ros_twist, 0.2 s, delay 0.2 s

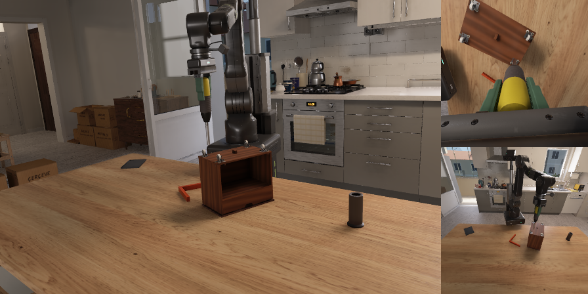R 499 76 389, 0 0 -100, 100 1 0, 38. Base. Camera 1569 682 503, -86 -45 -23, -45 89 -7

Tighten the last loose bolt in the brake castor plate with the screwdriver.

twist: {linear: {x: 0.074, y: 0.104, z: -0.014}, angular: {x: -0.01, y: 0.01, z: -0.03}}
gripper: {position: 0.001}
cmd_vel: {linear: {x: 0.000, y: 0.000}, angular: {z: 0.00}}
